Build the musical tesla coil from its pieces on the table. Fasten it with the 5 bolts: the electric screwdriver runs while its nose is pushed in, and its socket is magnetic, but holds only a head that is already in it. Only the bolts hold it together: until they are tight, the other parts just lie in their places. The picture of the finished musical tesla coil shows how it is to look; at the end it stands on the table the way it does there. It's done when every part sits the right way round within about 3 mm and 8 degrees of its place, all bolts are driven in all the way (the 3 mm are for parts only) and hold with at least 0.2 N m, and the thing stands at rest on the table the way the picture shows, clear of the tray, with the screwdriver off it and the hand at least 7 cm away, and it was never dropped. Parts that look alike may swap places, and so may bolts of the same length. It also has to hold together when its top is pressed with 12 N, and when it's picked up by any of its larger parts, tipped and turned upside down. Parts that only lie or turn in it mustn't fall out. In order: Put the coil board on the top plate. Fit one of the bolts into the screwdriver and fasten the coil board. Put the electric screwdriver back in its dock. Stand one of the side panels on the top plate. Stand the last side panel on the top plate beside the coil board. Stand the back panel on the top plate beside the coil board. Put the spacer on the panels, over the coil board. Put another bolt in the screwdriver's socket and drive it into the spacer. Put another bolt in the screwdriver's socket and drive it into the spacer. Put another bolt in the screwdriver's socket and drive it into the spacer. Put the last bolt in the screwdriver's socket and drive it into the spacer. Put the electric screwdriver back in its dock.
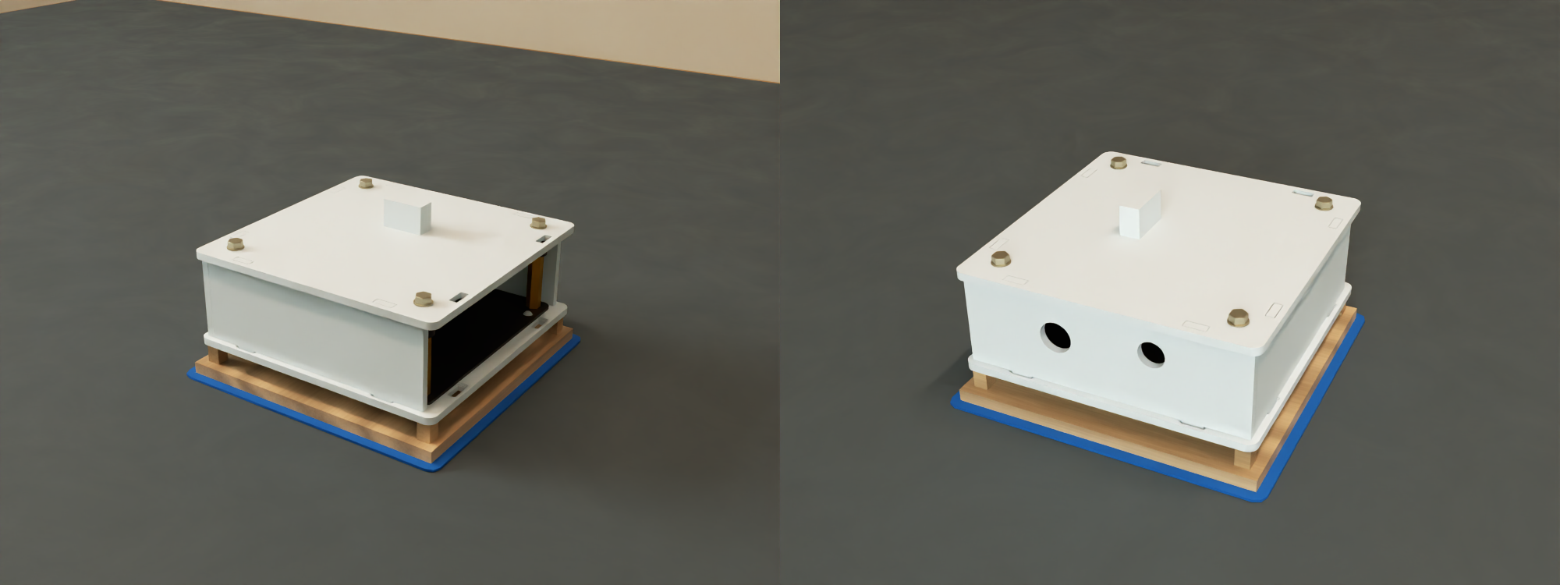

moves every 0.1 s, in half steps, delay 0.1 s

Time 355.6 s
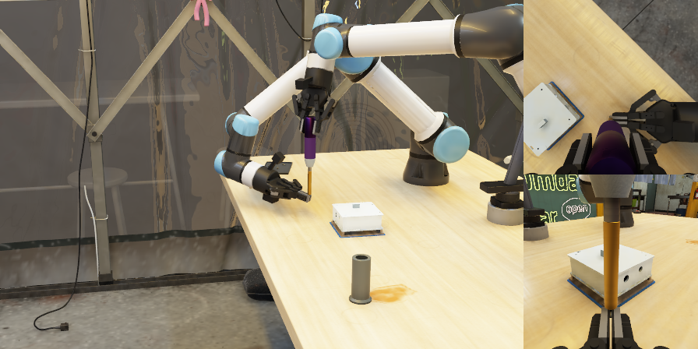C516 R527648721580520443442500418001 L529600719482596476418499557032

L505502496
L507500499
L505500503
L502502506
L500502506
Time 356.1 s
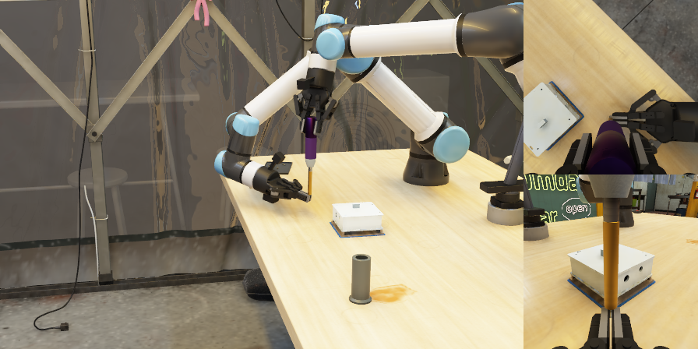C516 R527649721580520444443500418001 L530600719481595476418498557032

L497502503
L496502501
L496502498
L497500497
L500500494
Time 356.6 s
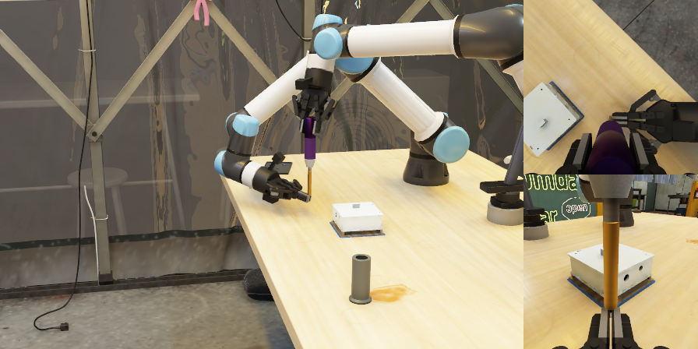C516 R527649722580520443442500418001 L529600719482595476418499557032

L502500496
L504500499
L504500502
L503502503
L498502504
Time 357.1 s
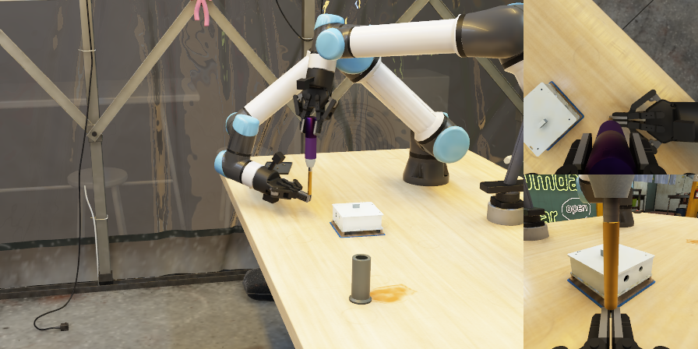C516 R527648721580520444442500418001 L530600719481595476418498557032

hold
L498500501
L499500498
hold
hold
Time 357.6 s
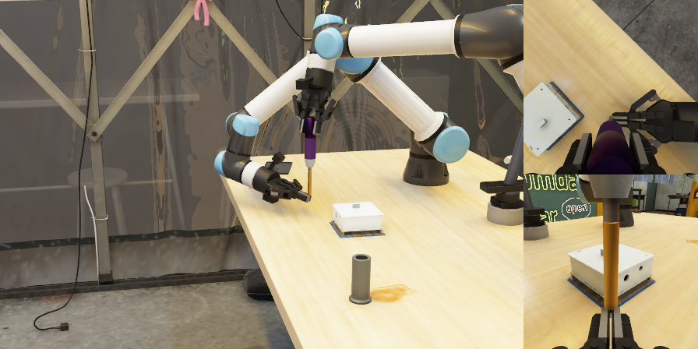C516 R527649722580520444442500418001 L529600719482595476418499557032

hold
hold
R500498500
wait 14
L500504500
L500508500
L500508500
L500506500
hold
